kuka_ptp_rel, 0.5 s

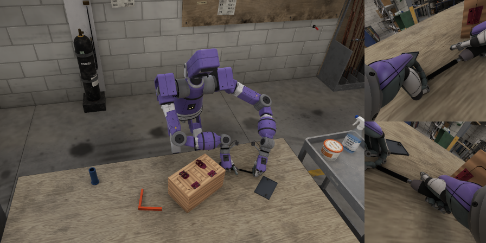R joints 72 -1 -84 84 6 -92 98, 458 128 -10, 3 7 -100, 96 -27 1, 0, tips 65 96 78, 21 30 72, 6 27 61, -11 24 57. L joints 65 62 -63 86 91 -31 -8, 516 281 -6, -7 -27 -96, -94 34 -2, 0, tips 18 -40 105, 19 -55 106, 7 -44 64, -10 -42 57. Torso joints 415. Base. Camera 1484 -511 1386, -73 23 -64, 27 96 3

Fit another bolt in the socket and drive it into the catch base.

R: PTP_REL {A1 2.59, A2 -1.32, A3 -2.80, A4 -2.33, A5 2.91, A6 1.10, A7 2.44}
L: PTP_REL {A1 -0.22, A2 0.08, A3 0.04, A4 0.00, A5 0.14, A6 0.32, A7 -0.22}
L: SET_thumb({thumb_x 0.9, thumb_y -3.2, thumb_z -2.4})
L: SET_index({index_x 0.9, index_y 2.5, index_z -1.4})
L: SET_middle({middle_x -0.3, middle_y 0.4, middle_z 2.8})
L: SET_ring({ring_x 0.1, ring_y 1.1, ring_z 3.1})
SET_base({forward 0.1, left -0.3, turn_left 0.00})
